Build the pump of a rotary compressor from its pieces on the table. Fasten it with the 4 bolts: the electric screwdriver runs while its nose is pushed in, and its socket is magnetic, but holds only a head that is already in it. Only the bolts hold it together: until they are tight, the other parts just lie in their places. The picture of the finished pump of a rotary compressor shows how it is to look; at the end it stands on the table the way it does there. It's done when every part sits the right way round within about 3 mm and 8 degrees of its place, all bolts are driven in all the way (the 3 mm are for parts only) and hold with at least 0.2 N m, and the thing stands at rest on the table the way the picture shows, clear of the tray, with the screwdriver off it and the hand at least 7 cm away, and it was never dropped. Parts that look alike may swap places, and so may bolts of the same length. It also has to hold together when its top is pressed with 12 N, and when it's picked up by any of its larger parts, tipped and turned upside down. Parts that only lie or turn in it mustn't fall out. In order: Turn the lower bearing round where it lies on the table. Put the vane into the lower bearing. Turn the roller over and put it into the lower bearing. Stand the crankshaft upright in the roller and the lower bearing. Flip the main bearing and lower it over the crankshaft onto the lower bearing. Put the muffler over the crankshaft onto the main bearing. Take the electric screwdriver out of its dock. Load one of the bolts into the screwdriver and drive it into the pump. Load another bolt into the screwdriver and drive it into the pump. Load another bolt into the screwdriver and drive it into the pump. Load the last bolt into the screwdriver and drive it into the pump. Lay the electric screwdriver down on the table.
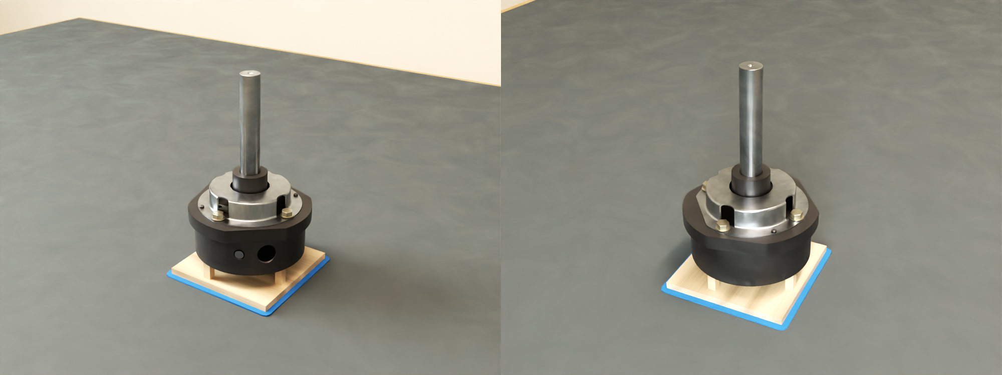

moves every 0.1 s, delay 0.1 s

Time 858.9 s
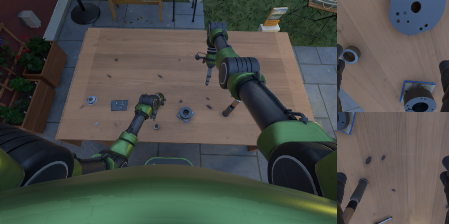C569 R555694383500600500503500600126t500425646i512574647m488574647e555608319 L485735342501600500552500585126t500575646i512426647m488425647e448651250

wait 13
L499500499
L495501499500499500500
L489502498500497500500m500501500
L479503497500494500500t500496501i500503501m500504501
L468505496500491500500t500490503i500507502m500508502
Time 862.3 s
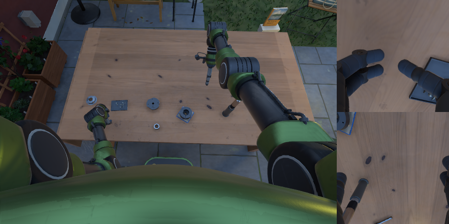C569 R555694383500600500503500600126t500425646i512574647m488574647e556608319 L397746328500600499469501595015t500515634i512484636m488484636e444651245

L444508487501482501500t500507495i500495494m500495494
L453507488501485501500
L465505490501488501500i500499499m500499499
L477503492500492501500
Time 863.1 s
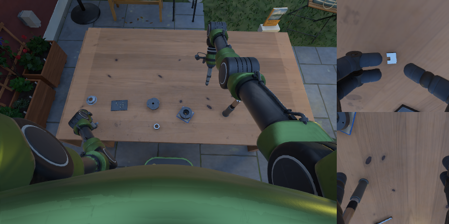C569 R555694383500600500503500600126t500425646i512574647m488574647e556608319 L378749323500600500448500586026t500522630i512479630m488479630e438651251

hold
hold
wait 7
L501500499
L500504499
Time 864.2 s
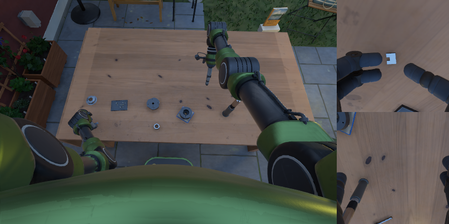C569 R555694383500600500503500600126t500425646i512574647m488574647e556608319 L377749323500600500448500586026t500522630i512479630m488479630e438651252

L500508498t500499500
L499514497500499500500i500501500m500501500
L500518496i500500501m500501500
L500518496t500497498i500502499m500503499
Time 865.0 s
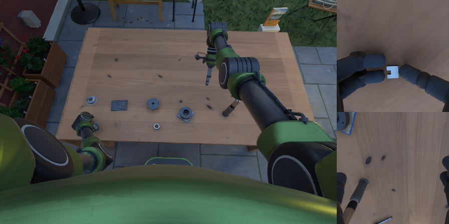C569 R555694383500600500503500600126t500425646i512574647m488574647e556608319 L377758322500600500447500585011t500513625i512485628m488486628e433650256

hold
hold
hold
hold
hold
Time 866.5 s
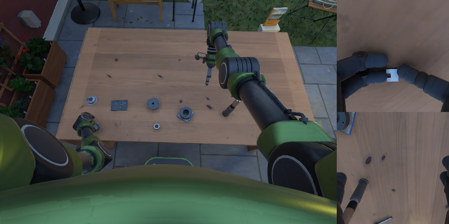C569 R555694383500600500503500600126t500425646i512574647m488574647e556608319 L377760322500600500447500585008t500512625i512487628m488488628e433650257

Lt500497500i500503500
Li500503500m500504500
L500502499t500496499i500503500m500505499
hold
Li500502500
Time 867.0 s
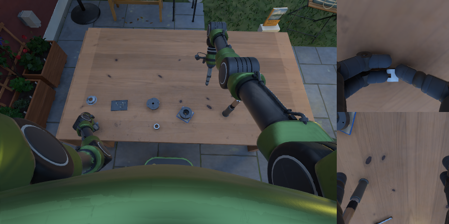C569 R560693388500600500504500600126t500425646i512574647m488574647e560607325 L381759328500600500448500585005t500511626i512491628m488487629e436649263

Lt500496499m500506499
hold
Li500501500m500507498
Lt500496498
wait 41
R498501498501500500500
R494505498502499501500
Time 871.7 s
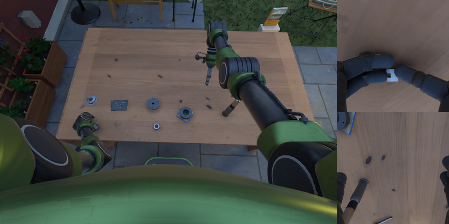C569 R560693388500600500504500600126t500425646i512574647m488574647e560607325 L381759328500600500448500585004t500511626i512493628m488487629e436649263

R488512497503497503500t500501500i500499500m500499500 L500502499
R481518496505496504500t500502500i500498500m500498500 L500501499
R474524494507495506500t500503501i500498501m500498501 L501498500
R467527492508493508500t500511504i500492503m500492503 L502495500
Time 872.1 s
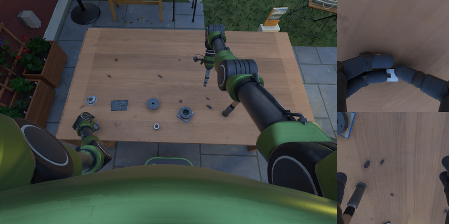C569 R555698388497600504501496600126t500427646i512572647m488572647e558611322 L381759328500600500448500585004t500511627i512493628m488487629e436649263

R462527489508492509500t500521505i500484504m500484504 L507490502500502498500t500495498i500501500m500508497
R459525485508491510500t500527504i500479504m500479504 L513485503500503496500
R459521482507491510500t500523503i500482503m500482503 L523481506500506494500
R459516479505490510500t500518500i500485501m500485501 L532478508500508492500m500509496
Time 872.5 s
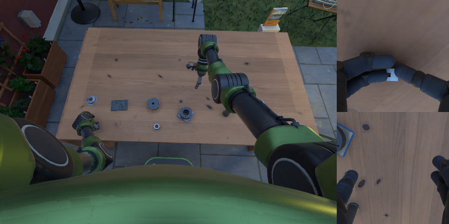C569 R538708379486598512492487599089t500450651i512555651m488555651e550622307 L380756323503600500449502586003t500510627i512494628m488487631e436650254

R460511477504490510500t500510498i500491499m500491499 L544477511500511489500i500501500
R460508476503490510500t500509497i500492498m500492498 L552477513501513486500
R461507475502490510500t500506497i500494498m500494498 L558479514501514485500t500494497
R461505475502490510500t500524489i500474492m500474492 L561481514502514484500
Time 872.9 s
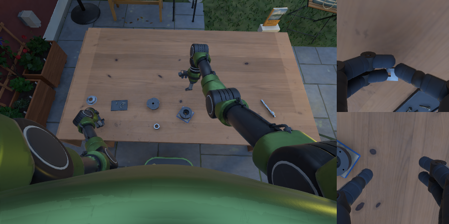C569 R524712372474595514482481597060t500465649i512542650m488542650e547630299 L394749327515599499461507592003t500511627i512494628m488487631e440651251

R462504473502490510500t500524489i500475492m500475492 L562482513503515484500
R462503472502490510500t500529487i500470490m500470490 L562483513504515484500m500510495
R462503471502490510500t500516494i500482495m500482495 L562483513505515484500
R461503470502490510500t500511497i500487497m500487497 L563483512505514484500
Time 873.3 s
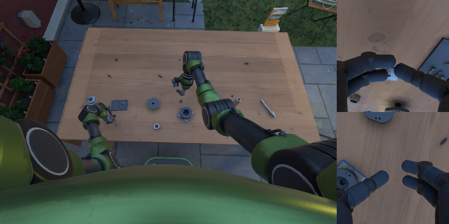C569 R512713365463592513475477594010t500489639i512517643m488517643e545634293 L413744332530595498477509597002t500510627i512495628m488487631e442651249

R459503468502490511500t500505500i500492499m500492499 L563482512505514484500i500501500
R458502467503489511500t500503501i500494500m500494500 L564482511505514484500t500494498m500510494
R457503467503489512500t500499503i500499502m500499502 L564482511506514485500
R457503466503488512500t500485508i500510505m500510505 L563481511506514485500m500511494
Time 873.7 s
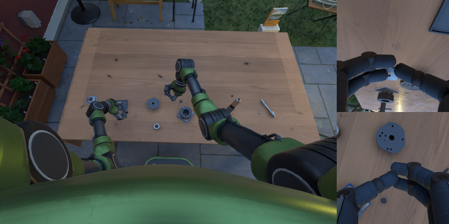C569 R502714360451587510467471590000t500498637i512506641m488506641e547638290 L439737341545589496495507600002t500510628i512495628m488487631e448650254

R461504469503489511500 L561481510505513485500
R467503473503491510500 L559481510505513485500t500493496i500501500
R476502479503493508500 L552483508504511487500
R483501485502495506500 L544485506504510488500
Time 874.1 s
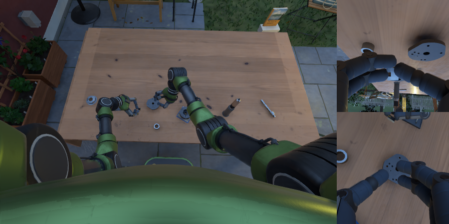C569 R487715349439579506460463583014t500484645i512515646m488515646e545641283 L462730345560580492513499599002t500510629i512496628m488487631e448650256

R491501491 L533489503503507491500
L523492502502505494500
L514495501
hold
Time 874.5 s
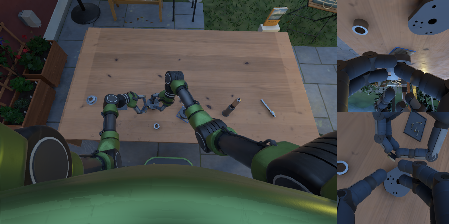C569 R484715346436576505458460582015t500483645i512515646m488515646e544642282 L473726346566574489521495598001t500510629i512496628m488487631e448650257

L503499499500500499500
L501499499500500499500
hold
hold
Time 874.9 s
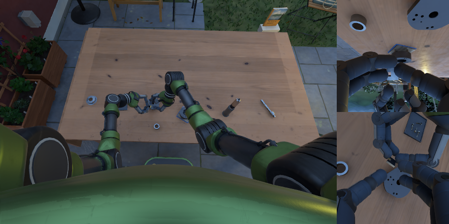C569 R484715346436576505458460582015t500483645i512515646m488515646e544642282 L474726346567573489522495597001t500510629i512496628m488487631e448650257

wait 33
Lt500493495
hold
hold
Lm500511495
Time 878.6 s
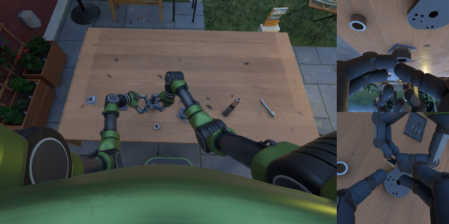C569 R484715346436576505458460582015t500483645i512515646m488515646e544642282 L474726346567573489522495597001t500510629i512496628m488487631e448650258

R500500499501500501500
R499502499501500504500 Lt500493496
R498506499502500508500 Lm500511494
R497511499503501513500
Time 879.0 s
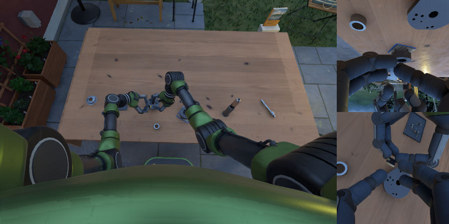C569 R483716346434575505459458581015t500483645i512515646m488515646e545642281 L474726346567573489522495597001t500510628i512496628m488487632e448650258

R497514499504501516500t500502500i500499500m500499500 Lm500512493
R497514500504502516500t500505498i500497499m500497499
R496512500504502512500t500509497i500494498m500494498
R494509500502501507500t500512495i500490497m500490497
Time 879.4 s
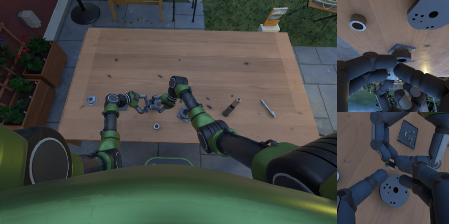C569 R477721341422562508468449580011t500486644i512514646m488514646e542643276 L469727341567573489521495598001t500510628i512496628m488487632e444651252

R494506500t500507497i500494498m500494498 Lt500494497
R495504500t500493503i500504502m500504502
R497502500
R498501499t500489505i500507503
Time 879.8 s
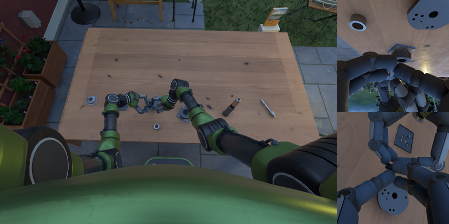C569 R480722347420559510471447580000t500493642i512508644m488508644e546642283 L474726346567573489522495597001t500510628i512496628m488487632e448650258

Rt500496502i500503501
Rt500499500
Rt500501499
hold
Rt500502500i500499500m500499500
Rt500502499i500498499
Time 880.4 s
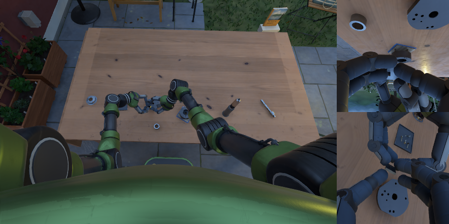C569 R479723347420559510471447580011t500485645i512514646m488513646e546641283 L474726346567573489522495597001t500510629i512496628m488487632e448650258

Rt500505498i500496498m500496498
Rt500509496i500493497m500493497
Ri500493498m500493498
R501499500t500504498i500496499m500496499
Rt500503499i500497499m500497499
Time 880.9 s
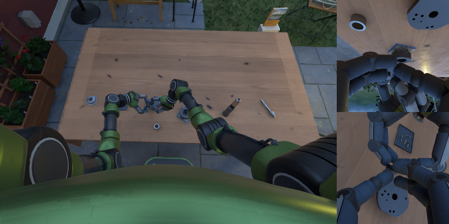C569 R479723347420559510471447580000t500493642i512507644m488507644e546641283 L474726346567573489522495597001t500510629i512496628m488487632e448650258

hold
Rt500503500
Ri500497500m500499500 Lm500512493
Rt500503499m500498500
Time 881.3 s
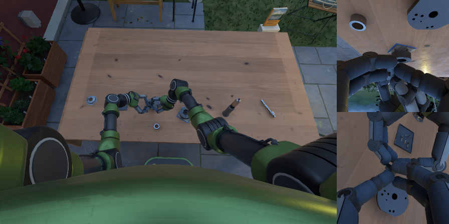C569 R479723347420559510471447580000t500494642i512507644m488506643e546641284 L474726347567573489522495597001t500510629i512496628m488487632e448650258

Rt500503499i500496499
Rt500504499m500498500
Rm500498500
Ri500496499
Rt500504498i500495498m500497499
Rt500505498
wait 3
Lm500512492
hold
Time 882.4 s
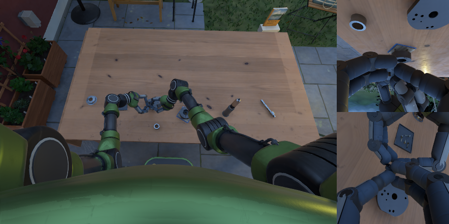C569 R479723347420559510471447580000t500495643i512506645m488504644e546641284 L474726347567573489522495597001t500510629i512496628m488487632e448650258

hold
Ri500495498
hold
hold
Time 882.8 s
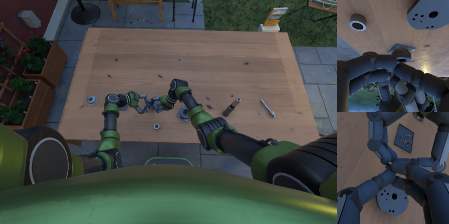C569 R479723347420559510471447580000t500495643i512506645m488504644e546641284 L474726346567573489522495597001t500510629i512496628m488488631e448650258

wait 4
Lt500495497m500508495
Lt500499499m500503499
Lt500501500i500499500m500499500
Lt500503500i500497500m500497500
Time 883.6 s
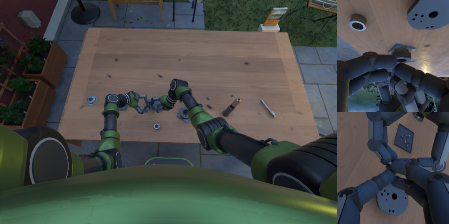C569 R479723347420559510471447580000t500495643i512506645m488504644e546641284 L474726346567573489522495597002t500511629i512496628m488488631e448650258

Lt500504500i500496500m500496500
Ri500494498m500497499 Lm500498500
Li500495501
Li500495502
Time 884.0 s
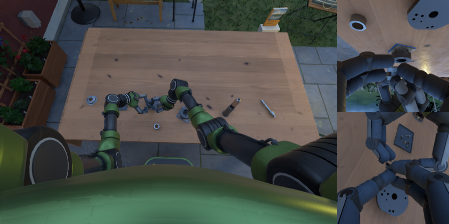C569 R479723347420559510471447580000t500495643i512506645m488504644e546641284 L474726346567573489522495597009t500514629i512492628m488485631e448650258

Lt500504500i500491502m500497499
L500500499
L498500499t500504500i500493501m500497499
R501499498 L495502500t500503500m500498500
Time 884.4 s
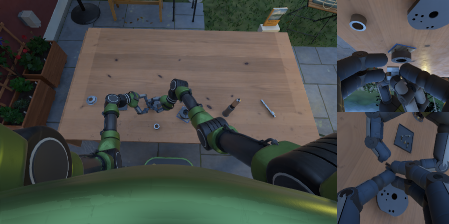C569 R479723347420559510471447580000t500495643i512506645m488504644e546641284 L474726346567573489522495597018t500518629i512484630m488482631e448650258

R503498498 L493503500
R507497498500500499500 L492504500
R513496498500500497500 L493503500
R522497498500500494500
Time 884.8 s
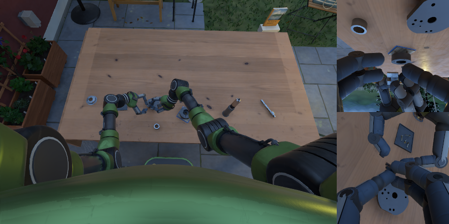C569 R481722347421560510470447580000t500495643i512506645m488504644e547642282 L471727347567573489522495597022t500520629i512481630m488482631e447650259

R530499497499499490500
R540504496498499486500
R548508496497500482500
R554511495497500478500
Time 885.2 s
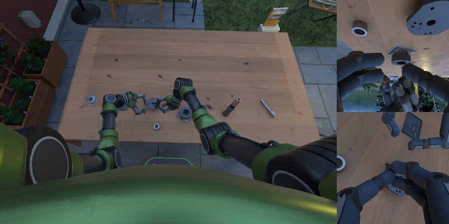C569 R491723346428569508464452580000t500495643i512506645m488504644e549643280 L471727347567573489522495597022t500520629i512481630m488482631e447650259

R557513494497500475500
R559515492497500474500
R559516492497501474500
R557516491497501474500
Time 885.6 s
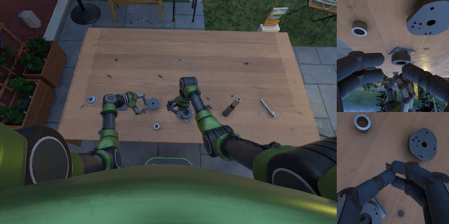C569 R513729344453588505452469582000t500495643i512506645m488504644e552645277 L470727347567573489522495597022t500520629i512481630m488482631e447650260

R554515490497501474500
R547513490498501477500
R538511491498500480500
R527508493499500485500
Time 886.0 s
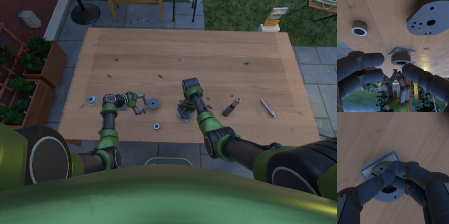C569 R530734341478597503446485583000t500495643i512506645m488504644e552645276 L470727347567573489522495597022t500520629i512481630m488482631e447650260

R517505495499500489500
R509503497
hold
hold
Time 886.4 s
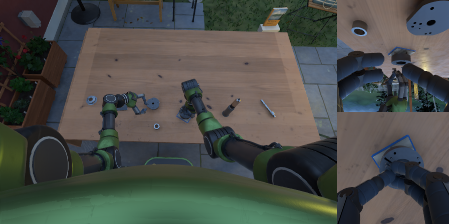C569 R535735340487599502445491583000t500495643i512506645m488504644e552645276 L470727347567573489522495597022t500520629i512481630m488482631e447650260

Ri500494497
hold
hold
hold
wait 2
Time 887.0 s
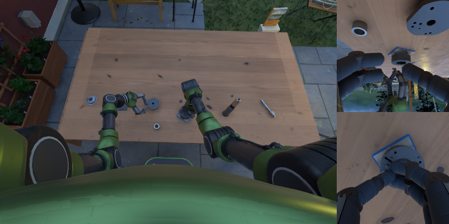C569 R535735340487599502445491583000t500495643i512506645m488504644e552645277 L470727347567573489522495597022t500520629i512481630m488482631e447650260

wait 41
Ri500494497
hold
hold
hold
hold
hold
hold
hold
hold
hold
hold
hold
hold
hold
hold
hold
hold
hold
hold
hold
hold
hold
hold
hold
hold
hold
hold
hold
hold
hold
hold
hold
hold
hold
hold
hold
Rt500504499
hold
hold
Rt500505498i500493497m500497499
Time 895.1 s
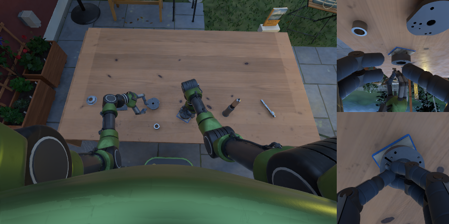C569 R535735340487599502445491583000t500495643i512505645m488504644e552645277 L471727347567573489522495597022t500520629i512481630m488482631e447650260

hold
hold
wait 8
R501500499501500503500
R501502499501500506500
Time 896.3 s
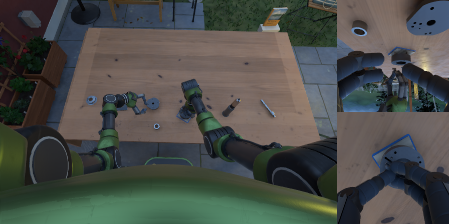C569 R535735340486599502445491583000t500495643i512505645m488504644e552645276 L470727347567573489522495597022t500520629i512481630m488482631e447650260

R502504498501500511500
R503506499502501515500
R503508499502501519500
R503508499503501519500
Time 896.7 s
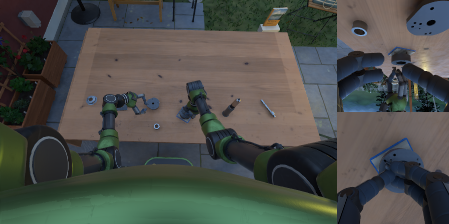C569 R535737340471596504448481583000t500495643i512505645m488503644e555646275 L471727347567573489522495597022t500520629i512481630m488482631e447650260

R503508499502501516500
R502508498502500512500
R501506499501500507500
R501505499i500494498
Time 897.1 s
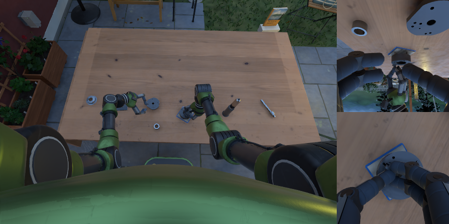C569 R535740340457590506452471583000t500495643i512505645m488503644e557646274 L470727347567573489522495597022t500520629i512481630m488482631e447650260

R500502499
hold
Rt500506498i500493497m500496499
hold
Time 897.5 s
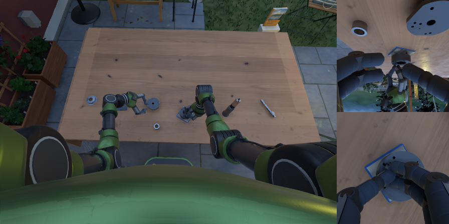C569 R535741340456590506452471583000t500495643i512505645m488503645e557646275 L470727347567573489522495597022t500520629i512481630m488482631e447650260

hold
Rt500506497i500492497
R500500499m500496498
R500501499
